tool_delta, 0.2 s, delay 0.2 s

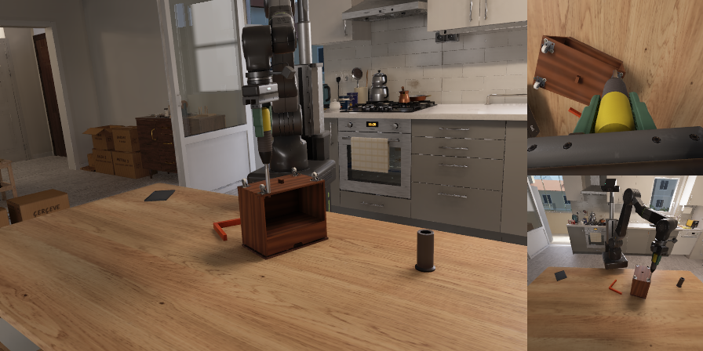R -11 153 1152, 1 100 0, -47 0 -88, 38. Base. Camera 503, -2 23 97, 100 7 0

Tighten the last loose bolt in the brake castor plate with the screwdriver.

R500499500500499500463 B500500500
